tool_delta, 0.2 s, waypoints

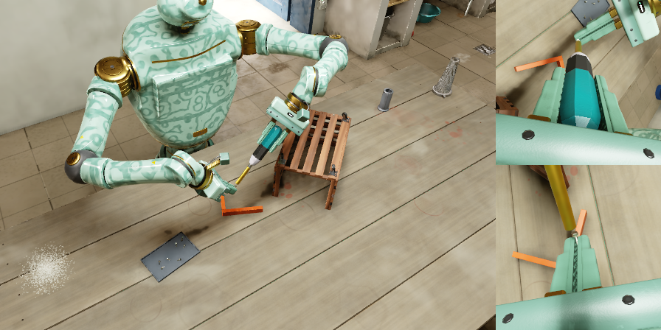R -43 869 745, 56 76 34, 53 0 -85, 2. L 57 751 809, -57 75 -34, -82 -48 32, 29. Base. Camera 1038, 0 72 70, 100 -1 0

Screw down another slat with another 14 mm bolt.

R499500501500500500499 L500500501500500500471 B500499500
